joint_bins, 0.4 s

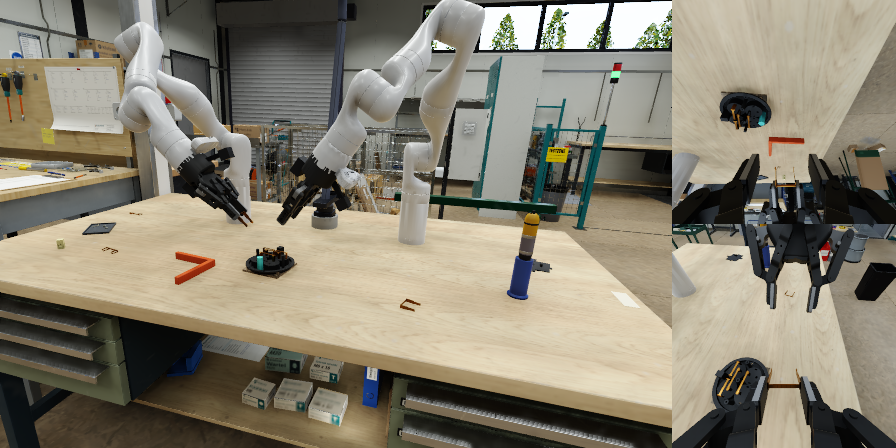R joints -22 47 -46 94 -20 44 98, 530 -68 189, -5 71 -70, 100 8 2, 35. L joints -13 39 -36 93 -18 47 89, 530 76 193, -2 -58 -82, 100 -4 0, 53. Camera 1278 377 410, -93 -24 -29, -26 96 3

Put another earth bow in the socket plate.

152 134 135 100 157 165 137 77 125 123 149 130 153 144 144 149
